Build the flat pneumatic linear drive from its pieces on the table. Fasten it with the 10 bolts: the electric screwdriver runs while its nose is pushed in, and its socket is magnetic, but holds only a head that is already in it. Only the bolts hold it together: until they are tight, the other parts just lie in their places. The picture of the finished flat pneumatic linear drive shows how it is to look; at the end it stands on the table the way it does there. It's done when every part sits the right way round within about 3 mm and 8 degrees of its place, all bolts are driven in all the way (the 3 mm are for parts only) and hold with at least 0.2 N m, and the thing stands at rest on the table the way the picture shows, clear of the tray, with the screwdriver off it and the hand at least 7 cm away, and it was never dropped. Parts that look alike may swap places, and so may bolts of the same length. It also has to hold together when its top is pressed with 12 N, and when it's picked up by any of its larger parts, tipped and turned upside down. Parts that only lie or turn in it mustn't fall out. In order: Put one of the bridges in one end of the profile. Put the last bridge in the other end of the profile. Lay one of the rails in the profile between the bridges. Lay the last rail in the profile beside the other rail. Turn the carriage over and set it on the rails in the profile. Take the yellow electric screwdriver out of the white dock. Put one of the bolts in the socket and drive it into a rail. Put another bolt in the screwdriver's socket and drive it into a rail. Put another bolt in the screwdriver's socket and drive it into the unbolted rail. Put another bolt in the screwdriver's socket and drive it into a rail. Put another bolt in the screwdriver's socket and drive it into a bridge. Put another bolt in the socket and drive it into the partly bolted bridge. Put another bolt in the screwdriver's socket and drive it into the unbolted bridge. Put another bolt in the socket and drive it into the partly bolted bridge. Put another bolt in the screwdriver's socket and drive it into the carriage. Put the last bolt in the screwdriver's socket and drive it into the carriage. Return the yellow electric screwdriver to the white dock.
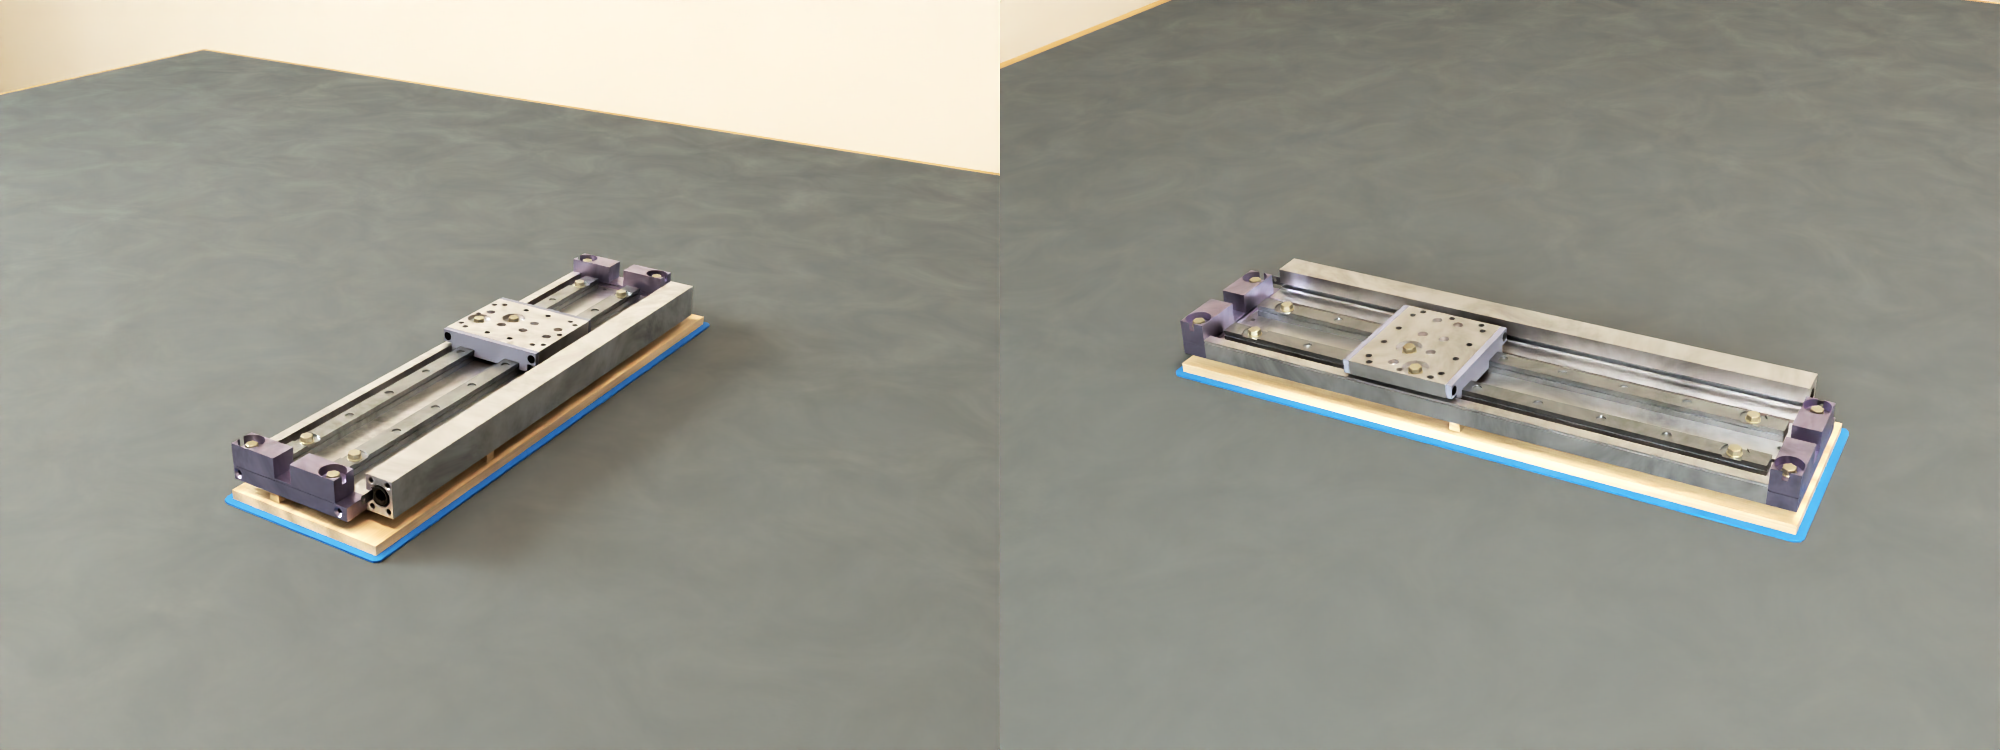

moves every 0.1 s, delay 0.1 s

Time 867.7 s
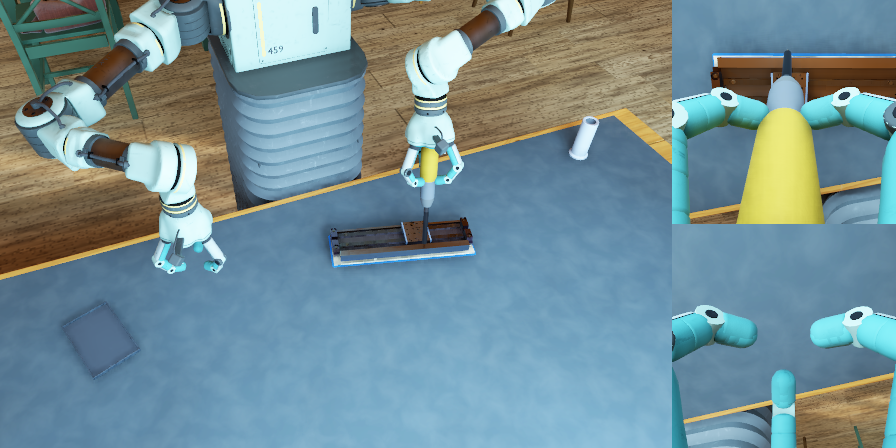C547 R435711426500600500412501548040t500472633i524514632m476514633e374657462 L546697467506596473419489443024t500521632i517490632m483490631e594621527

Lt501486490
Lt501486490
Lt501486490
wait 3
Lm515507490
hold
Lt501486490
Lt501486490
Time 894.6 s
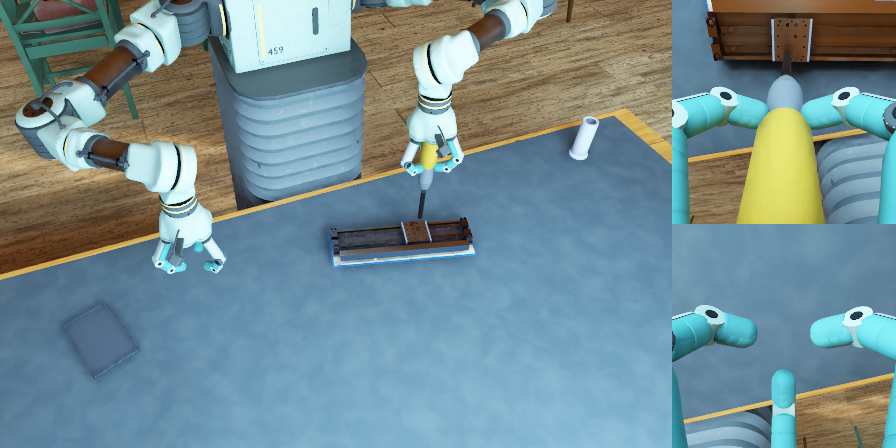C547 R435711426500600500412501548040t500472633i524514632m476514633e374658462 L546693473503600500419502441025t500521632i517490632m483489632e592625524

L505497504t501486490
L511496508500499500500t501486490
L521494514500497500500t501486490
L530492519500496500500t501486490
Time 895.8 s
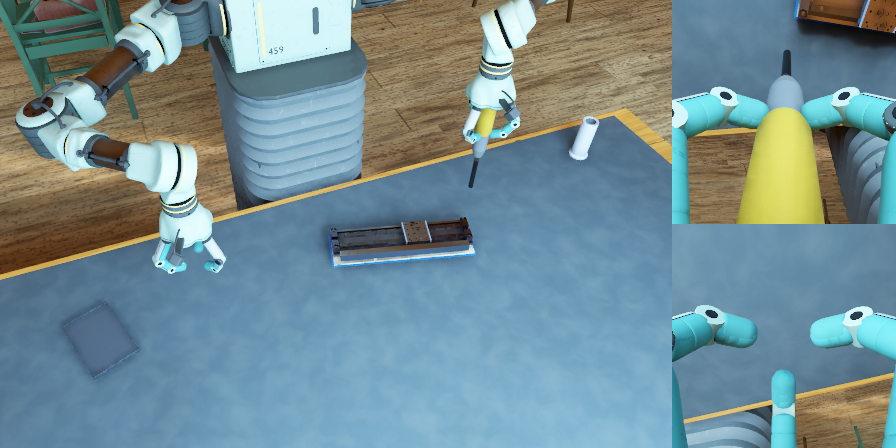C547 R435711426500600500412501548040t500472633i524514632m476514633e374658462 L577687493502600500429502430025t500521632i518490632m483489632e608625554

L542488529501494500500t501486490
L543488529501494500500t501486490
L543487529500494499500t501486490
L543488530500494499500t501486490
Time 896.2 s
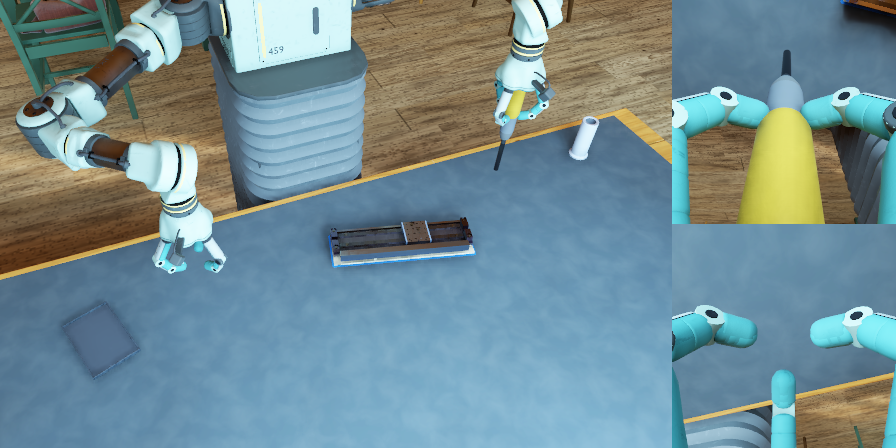C547 R435711426500600500412501548040t500472633i524514632m476514633e374658462 L593684503502600501434502424025t500521632i518490632m483489632e611626569

L543489530500494499500t501486490
L543490530501494500500t501486490
L543489529501494500500t501486490
L542489529501494500500t501486490i480513482
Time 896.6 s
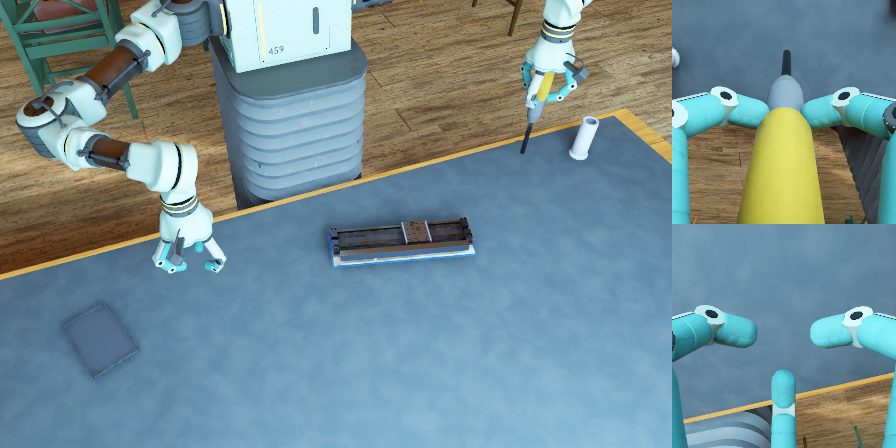C547 R435711426500600500412501548040t500472633i524514632m476514633e374658462 L610681514502600501440502420025t500521632i518490632m483489632e612629583

L542489528500494499500t501486490
L541489529500494499500t501486490
L542488529500494499500t501486490
L541488529501495500500t501486490
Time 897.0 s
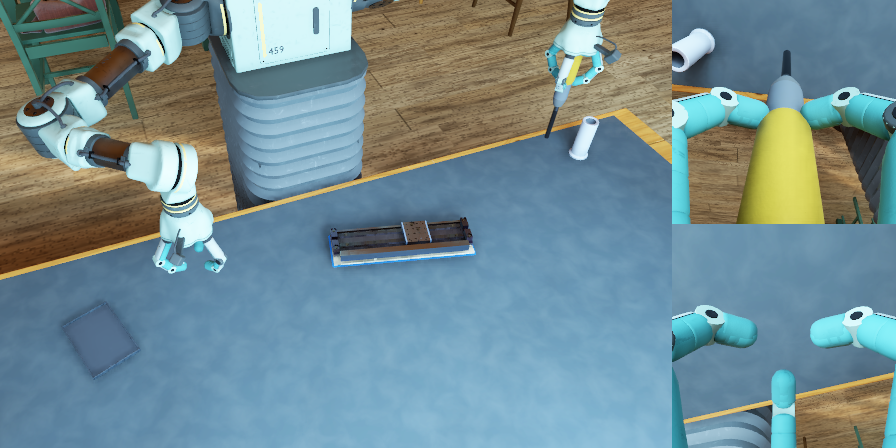C547 R435711426500600500412501548040t500472633i524514632m476514633e374658462 L625677524501600501447501415025t500521632i517490632m483489632e612632591

L540490527501496500500t501486490m514507490
L537493526501497499500t501486490
L535496525500498499500t501486490
L532497524t501486490i480514481
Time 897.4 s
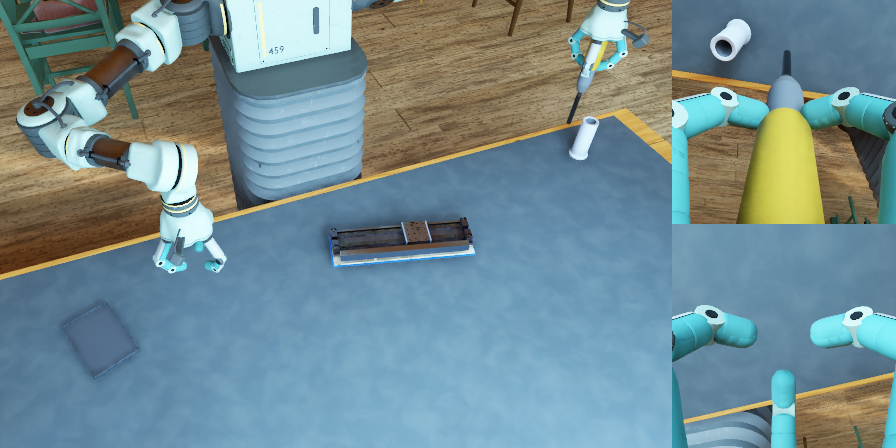C547 R435711426500600500412501548040t500472633i524514632m476514633e374658462 L640675534501600501451502413025t500521632i517490632m483489632e611634595

L531498524t501486490
L529498523t501486490e500496500
L526501520t501486490i480514482
L521505516t501486490
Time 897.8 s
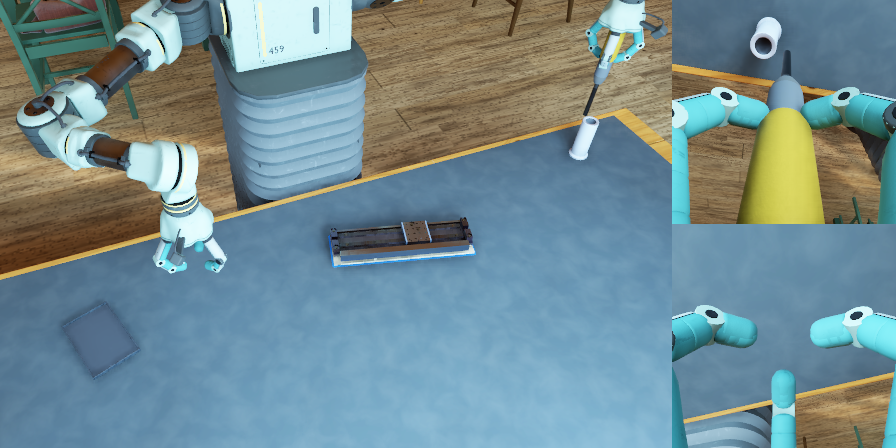C547 R435711427500600500412500548040t500472633i524514632m476514633e374658462 L652675543501600501452501413024t500521632i517490632m483489632e611635597

L514513511t501486490
L508518507t501486490
L503523503t501486490i480514481
L499528502t501486490
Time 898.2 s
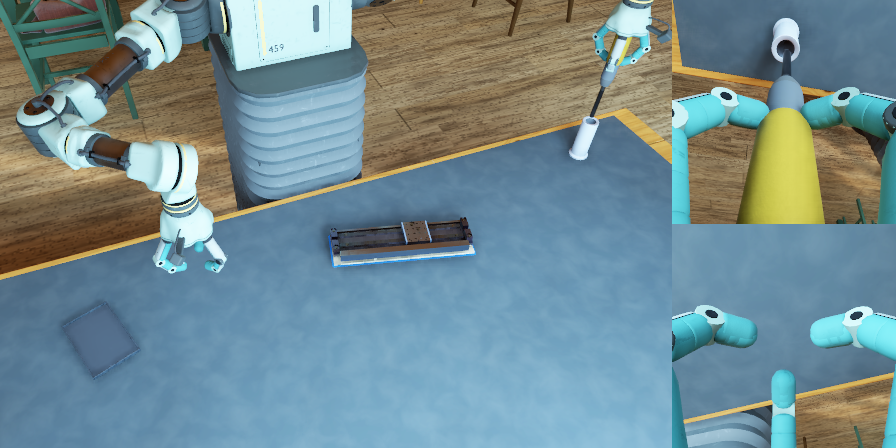C547 R435711426500600500412500548040t500472633i524514632m476514633e374657462 L658681546501600501451502413024t500521632i517490632m483489632e611635597

L498533501t501486490
L499536501t501486490
L499535500t501486490
L499530500t501486490
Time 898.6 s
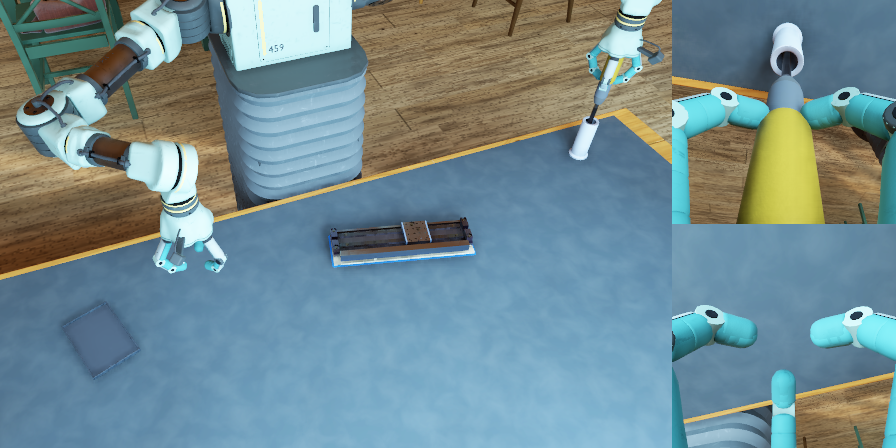C547 R435711427500600500412501548040t500472633i524514632m476514633e374657462 L658695546501600502451502413024t500521632i517490632m483489632e611639599

L498521500t501486490
L498512501t501486490
L498504501t501486490
Lt501486490
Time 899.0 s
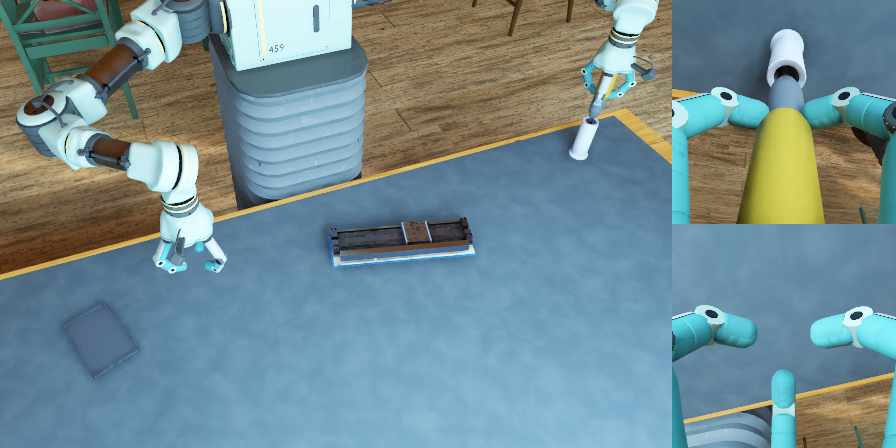C547 R435711426500600500412500548040t500472633i524514632m476514633e374657462 L658703546501600501451502413024t500521632i517490632m483489632e611641599

Lt501486490
Lt501486490
Lt501486490
Lt501486490
Lt501486490
Lt501486490
L498499501t501486490
L499501501t501486490
L499503501t501486490
L499504501t501486490
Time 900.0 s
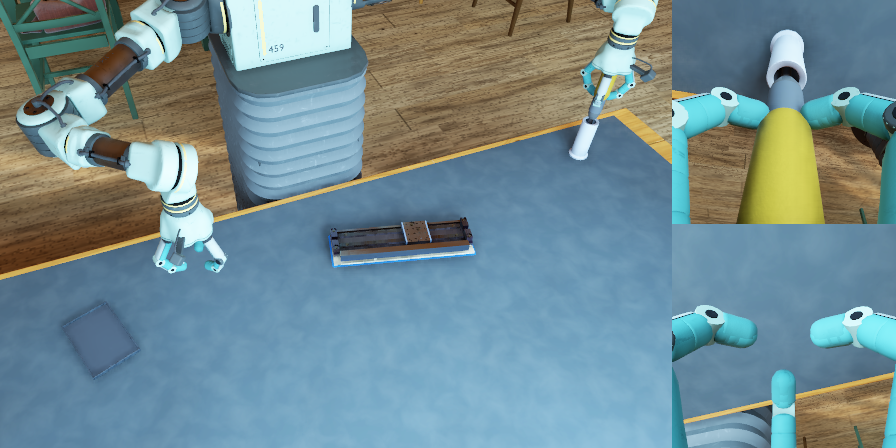C547 R435711426500600500412500548040t500472633i524514632m476514633e374657462 L658704546501600501451502413024t500521632i517490632m483489632e611642599

L498504501t501486490
L498504501t501486490
L498503501t501486490
L499503500t501486490
